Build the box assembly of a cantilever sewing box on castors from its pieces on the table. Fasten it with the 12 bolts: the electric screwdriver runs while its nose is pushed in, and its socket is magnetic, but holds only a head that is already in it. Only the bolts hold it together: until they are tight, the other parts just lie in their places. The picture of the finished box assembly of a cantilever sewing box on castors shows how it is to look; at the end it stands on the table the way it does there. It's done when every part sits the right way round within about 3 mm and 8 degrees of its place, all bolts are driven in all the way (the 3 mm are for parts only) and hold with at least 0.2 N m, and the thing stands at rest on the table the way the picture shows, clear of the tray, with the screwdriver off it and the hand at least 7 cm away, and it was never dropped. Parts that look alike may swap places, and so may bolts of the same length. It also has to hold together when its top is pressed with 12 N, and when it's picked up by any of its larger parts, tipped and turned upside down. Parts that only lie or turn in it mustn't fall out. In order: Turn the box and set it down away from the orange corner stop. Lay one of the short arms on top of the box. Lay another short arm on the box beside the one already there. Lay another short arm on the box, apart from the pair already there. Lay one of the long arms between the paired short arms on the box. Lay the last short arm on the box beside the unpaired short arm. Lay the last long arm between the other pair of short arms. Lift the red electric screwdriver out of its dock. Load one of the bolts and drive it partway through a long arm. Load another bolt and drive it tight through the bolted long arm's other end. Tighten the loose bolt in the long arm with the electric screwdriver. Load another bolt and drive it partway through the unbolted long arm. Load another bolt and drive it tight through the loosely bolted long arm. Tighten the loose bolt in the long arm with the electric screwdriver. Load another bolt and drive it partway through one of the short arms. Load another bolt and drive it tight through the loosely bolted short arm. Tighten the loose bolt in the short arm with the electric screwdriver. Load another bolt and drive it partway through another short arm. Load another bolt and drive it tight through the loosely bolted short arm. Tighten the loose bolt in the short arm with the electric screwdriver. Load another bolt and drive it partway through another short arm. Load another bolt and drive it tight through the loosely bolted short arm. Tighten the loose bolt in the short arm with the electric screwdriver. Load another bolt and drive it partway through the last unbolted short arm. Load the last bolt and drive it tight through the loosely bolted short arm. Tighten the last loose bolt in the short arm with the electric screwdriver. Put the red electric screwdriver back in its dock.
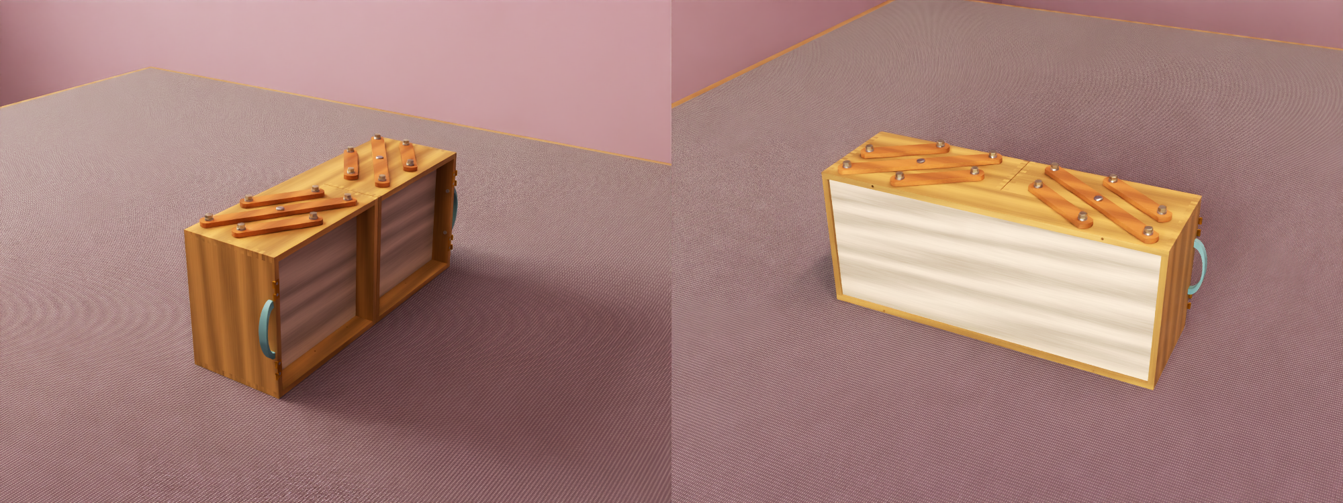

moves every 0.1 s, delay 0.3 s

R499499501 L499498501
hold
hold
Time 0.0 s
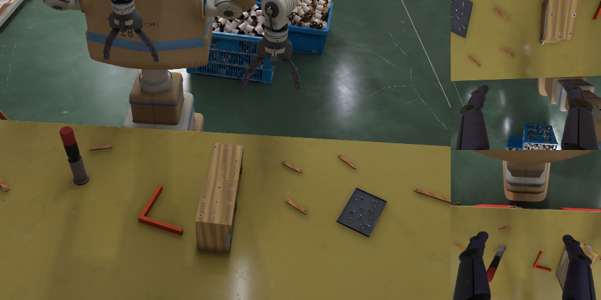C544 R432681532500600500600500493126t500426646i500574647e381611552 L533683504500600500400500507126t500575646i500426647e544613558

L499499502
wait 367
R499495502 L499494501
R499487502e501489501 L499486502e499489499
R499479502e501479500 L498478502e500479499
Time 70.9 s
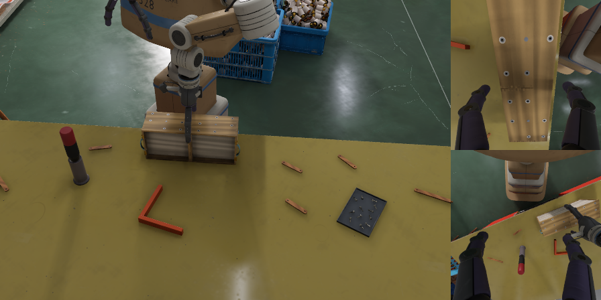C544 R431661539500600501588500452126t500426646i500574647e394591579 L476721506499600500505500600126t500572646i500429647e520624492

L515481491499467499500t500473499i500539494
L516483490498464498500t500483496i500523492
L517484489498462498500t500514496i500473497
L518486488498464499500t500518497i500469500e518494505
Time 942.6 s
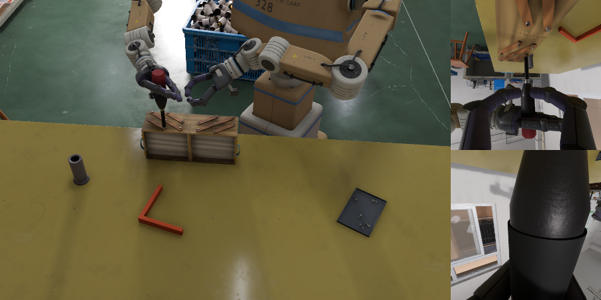C544 R462681483542499409591500542000t500524642i500531657e435668603 L473699506417550476527500404011t500514630i500486631e581668491

Rt510533466i490438477
Rt510533466i490438477
R502499501t510533466i490438477
Rt510533466i490438477
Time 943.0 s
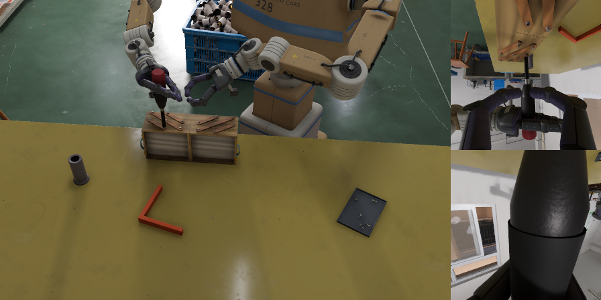C544 R462681482542500409591500542000t500524642i500531657e435667603 L473699506417550476527500404011t500514630i500486631e581668491

Rt510533466i490438477
Rt510533466i490438477
Rt510533466i490438477
Rt510533466i490438477
Rt510533466i490438477
Rt510533466i490438477
Rt510533466i490438477
Rt510533466i490438477
Rt510533466i490438477
Rt510533466i490438477
Rt510533466i490438477
Rt510533466i490438477
Rt510533466i490438477
Rt510533466i490438477
Rt510533466i490438477
Rt510533466i490438477
Rt510533466i490438477
Rt510533466i490438477
Rt510533466i490438477
Rt510533466i490438477
Rt510533466i490438477
Rt510533466i490438477
Rt510533466i490438477
Rt510533466i490438477
Rt510533466i490438477
Rt510533466i490438477
Rt510533466i490438477
Rt510533466i490438477
Rt510533466i490438477
Rt510533466i490438477
Rt510533466i490438477
Rt510533466i490438477
Rt510533466i490438477
Rt510533466i490438477
Rt510533466i490438477
Rt510533466i490438477
Rt510533466i490438477
Rt510533466i490438477
Rt510533466i490438477
Rt510533466i490438477
Rt510533466i490438477
Rt510533466i490438477
Rt510533466i490438477
Rt510533466i490438477
Rt510533466i490438477
Rt510533466i490438477
Rt510533466i490438477
Rt510533466i490438477
Rt510533466i490438477
Rt510533466i490438477
Rt510533466i490438477
Rt510533466i490438477
Rt510533466i490438477
Rt511533466i490438477
Rt511533466i490438477
Rt511533466i490438477
Rt511533466i490438477
Rt511533466i490438477 L502499500
Rt511533466i490438477 L507500497499501498500
R502498501t511533466i490438477 L514502493499502496500
R503498500500500501500t511533466i490438477 L525505487498503494500
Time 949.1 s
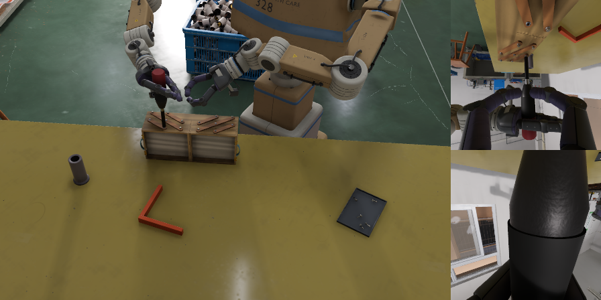C544 R462681483542500409591500542000t500524642i500531657e435667603 L473699506417550476527500404011t500514630i500486631e581668491

R505499499501500503500t511533466i490438477 L534508482496504492500t500499500i500501500
R510501495504500506500t511533466i490438477 L541511478495506490500
R515504491507500509500t511533466i490438477 L544513476496507488500
R518507489509500512500t511533466i490438477 L544515476496507488500i500501500
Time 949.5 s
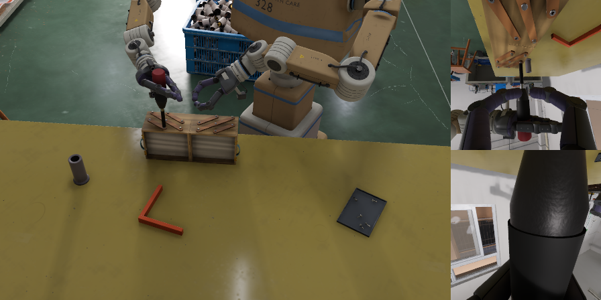C544 R463681482542501409591500542000t500524642i500531657e435667603 L480701502419555478524496403011t500514630i500486631e586667489

R519510489510500514500t511533466i490438477 L544515475496507488500
R519512489510500515500t511533466i490438477 L544515475496507488500t500498499i500503498e532487490
R518512489510501515500t511533466i490438477 L543514475496507488500
R515510491509501512500t511533466i490438477 L545514474496508488500i500503499
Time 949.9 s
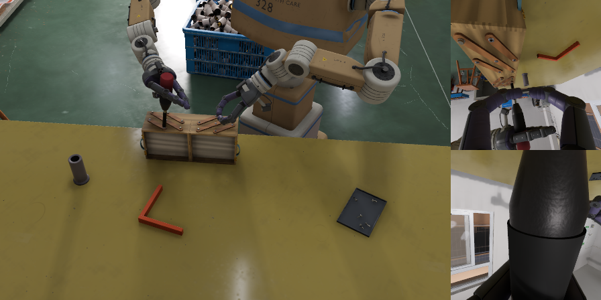C544 R468684479541516410590509543000t500524642i500531657e435663599 L498707492427566481513487402009t500513630i500487631e599664483

R511506494506500509500t511533466i490438477 L544515476497508489500
R506498498504500505500t511533466i490438477 L545514475497509489500
R503491500t511533466i490438477 L544513474498509489500t500500501i500498501
R503485500500501500500t511533466i490438477 L544512475498509489500
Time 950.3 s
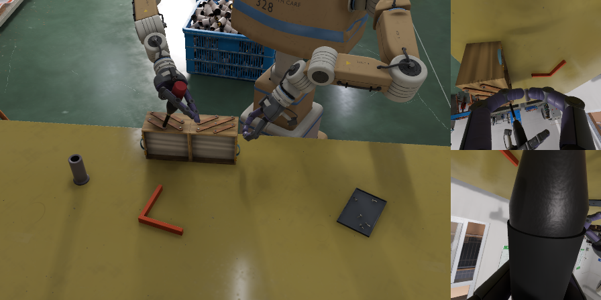C544 R475690474536535414587520545000t500524642i500531657e438656591 L517714482437576485500480402004t500511629i500490629e613660480

R504482498498501498500t511533466i490438477 L544513476498508489500i500498501
R509480493496502496500t511533466i490438477e504496493 L543513476498509489500
R513479488495504494500t511533466i490438477 L542513476498509490500
R517478485494505492500t511533466i490438477 L541512476498509490500
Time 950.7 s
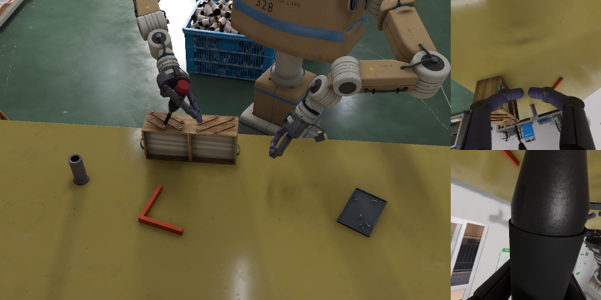C544 R476687473535537414587522544000t500524642i500531657e438653589 L536721472447584490484479404005t500511630i500489630e626657481

R519478484493505490500t511533466i490438477 L542512476499509490500
R520479482492505490500t511533466i490438477 L543513475499510490500
R519478482491505490500t511533466i490438477 L542514476499510490500
R519478481491504490500t511533466i490438477 L543514476499510489500
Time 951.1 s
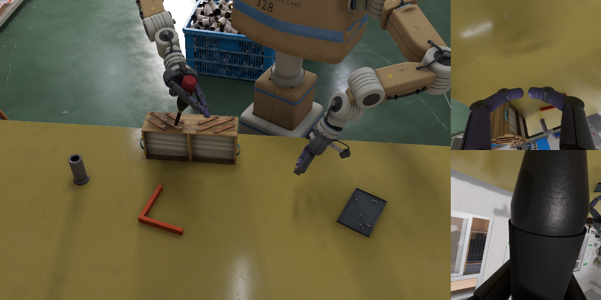C544 R482678467533526409591516538000t500524642i500531657e441653586 L554727461459591494469480407006t500511630i500489630e633654482

R518478482492504490500t511533466i490438477 L542513477499510490500
R515481485493503492500t511533466i490438477 L543513476500510490500e489494496
R512485489494503493500t511533466i490438477 L543513475500510490500
R507490494t511533466i490438477 L542512475500510490500
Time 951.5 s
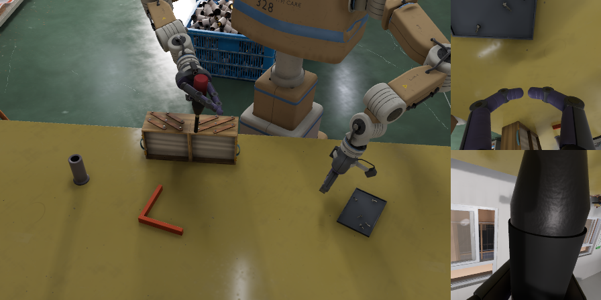C544 R490670459530510405595506531000t500524642i500531657e447659580 L573733451472596499453486413006t500511630i500489630e635652482

R504494499499501498500t511533466i490438477 L540513478501510490500
Rt511533466i490438477 L535514482501509491500
R500498502t511533466i490438477 L530515486500507493500
Rt511533466i490438477 L519513491499504496500
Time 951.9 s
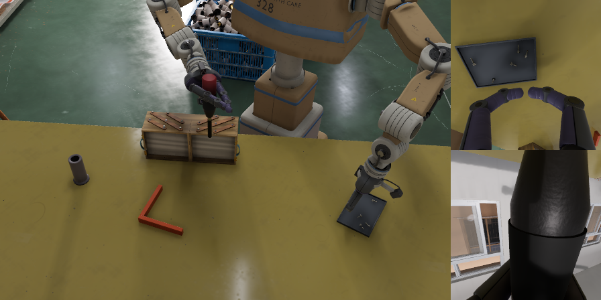C544 R495665454528500404596500528000t500524642i500531657e454662575 L592740441485599504439494421006t500511630i500489630e631651481

Rt511533466i490438477 L510509496499502497500
Rt511533466i490438477 L502504501
Rt511533466i490438477 L500500503
Rt511533466i490438477
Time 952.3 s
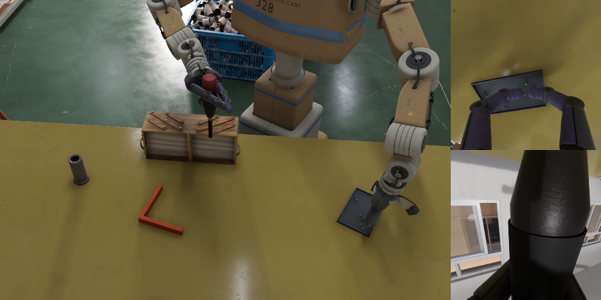C544 R495665454527500404596500527000t500524642i500531657e454662575 L603746435493600507432500426006t500511630i500489630e620654479

Rt511533466i490438477
Rt511533466i490438477
Rt511533466i490438477
Rt511533466i490438477
R500498502t511533466i490438477
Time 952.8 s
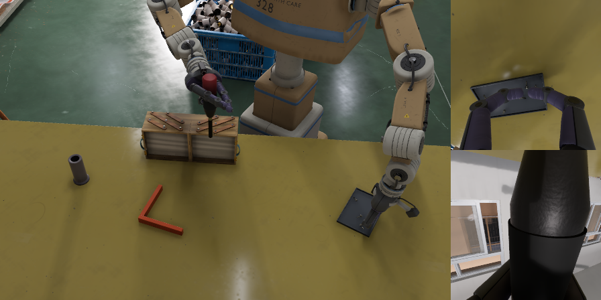C544 R495665454528500404596500528000t500524642i500531657e454662575 L603747434494600506432501427006t500511630i500489630e617655479

Rt511533466i490438477
Rt511533466i490438477
Rt511533466i490438477
Rt511533466i490438477
Rt511533466i490438477
Rt511533466i490438477
Rt511533466i490438477
Rt511533466i490438477
Rt511533466i490438477
Rt511533466i490438477
Rt511533466i490438477
Rt511533466i490438477
Rt511533466i490438477
Rt511533466i490438477
Rt511533466i490438477
Rt511533466i490438477
Rt511533466i490438477
Rt511533466i490438477
Rt511533466i490438477
Rt511533466i490438477
Rt511533466i490438477
Rt511533466i490438477
Rt511533466i490438477
Rt511533466i490438477
Rt511533466i490438477
Rt511533466i490438477
Rt511533466i490438477
Rt511533466i490438477
Rt511533466i490438477
Rt511533466i490438477
Rt511533466i490438477
Rt511533466i490438477
Rt511533466i490438477
Rt511533466i490438477
Rt511533466i490438477
Rt511533466i490438477
Rt511533466i490438477
Rt511533466i490438477
Rt511533466i490438477
Rt511533466i490438477
Rt511533466i490438477
Rt511533466i490438477
Rt511533466i490438477
Rt511533466i490438477
Rt511533466i490438477
Rt511533466i490438477
Rt511533466i490438477
Rt511533466i490438477
Rt511533466i490438477
Rt511533466i490438477
Rt511533466i490438477
Rt511533466i490438477
Rt511533466i490438477
Rt511533466i490438477
Rt511533466i490438477
Rt511533466i490438477
Rt511533466i490438477
Rt511533466i490438477
Rt511533466i490438477
Rt511533466i490438477
Rt511533466i490438477
Rt511533466i490438477
Rt511533466i490438477
Rt511533466i490438477
Rt511533466i490438477
Rt511533466i490438477
Rt511533466i490438477
Rt511533466i490438477
Rt511533466i490438477
Rt511533466i490438477
Rt511533466i490438477
Rt511533466i490438477
Rt511533466i490438477
Rt511533466i490438477
Rt511533466i490438477
Rt511533466i490438477
Rt511533466i490438477
Rt511533466i490438477
Rt511533466i490438477
Rt511533466i490438477
Rt511533466i490438477
Rt511533466i490438477 L500499504
Rt511533466i490438477 L499501504
Rt511533466i490438477 L499504504500499500500
Rt511533466i490438477 L499507504500498500500
Rt511533466i490438477 L499508504500498500500
Rt511533466i490438477 L498507504499498500500
Rt511533466i490438477 L499505504
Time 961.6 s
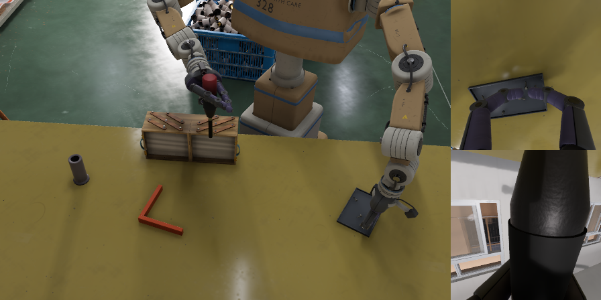C544 R495665454528500404596500528000t500524642i500531657e454662575 L603748434494600506433501426006t500511630i500489630e616656479

Rt511533466i490438477 L500504505
Rt511533466i490438477 L500503504
Rt511533466i490438477 L500501503
Rt511533466i490438477 Lt500495500i500504500
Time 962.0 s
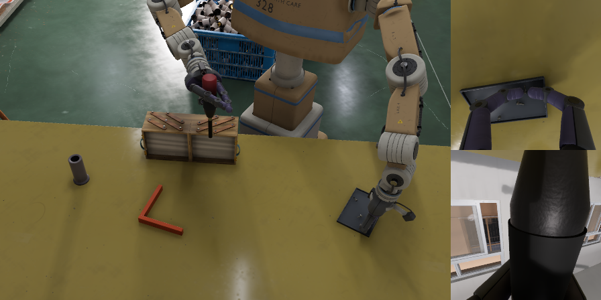C544 R495665454528500404596500528000t500524642i500531657e454662575 L602752434494600506434500424006t500511630i500489630e614659480

Rt511533466i490438477 L501498504500500500500
Rt511533466i490438477 Li500505500
Rt511533466i490438477 Lt500497500i500505500
Rt511533466i490438477 Lt500501500i500501500
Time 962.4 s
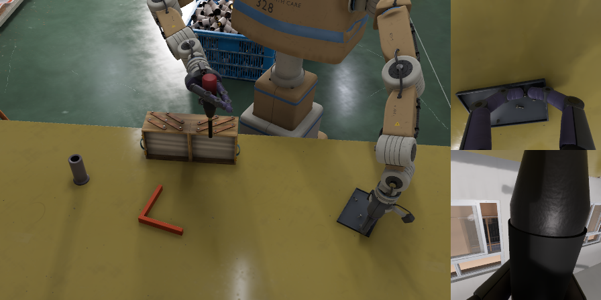C544 R495665454528500404596500528000t500524642i500531657e454662575 L602754434494600506434500424004t500510630i500489630e613660480

Rt511533466i490438477 Lt500500499i500502498
Rt511533466i490438477 Li500502498
Rt511533466i490438477 Lt500498499i500502499
Rt511533466i490438477
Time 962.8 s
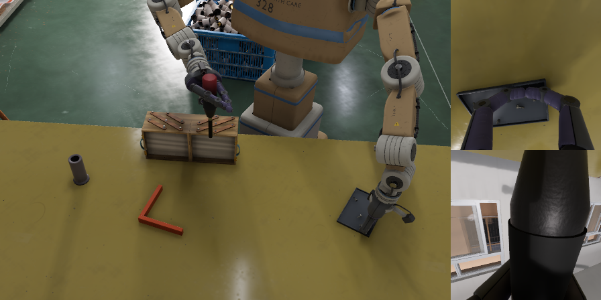C544 R495665454528500404596500528000t500524642i500531657e454662575 L602754434494600506434500424000t500507630i500493631e612660480

Rt511533466i490438477
Rt511533466i490438477
Rt511533466i490438477
Rt511533466i490438477
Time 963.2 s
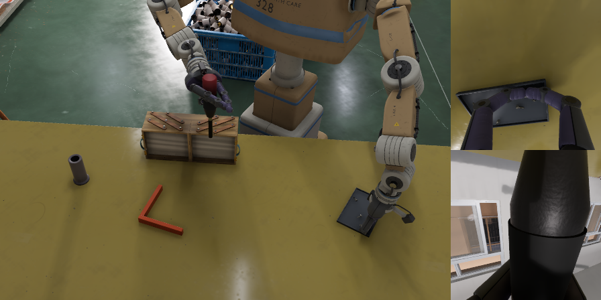C544 R495665454528500404596500528000t500524642i500531657e454662575 L602754434494600506434500425000t500507629i500493630e612660481

Rt511533466i490438477
Rt511533466i490438477
Rt511533466i490438477
Rt511533466i490438477
Rt511533466i490438477
Rt511533466i490438477
Rt511533466i490438477 Le507493498
Rt511533466i490438477
Rt511533466i490438477
Rt511533466i490438477 Li500503499
Rt511533466i490438477 L500497504
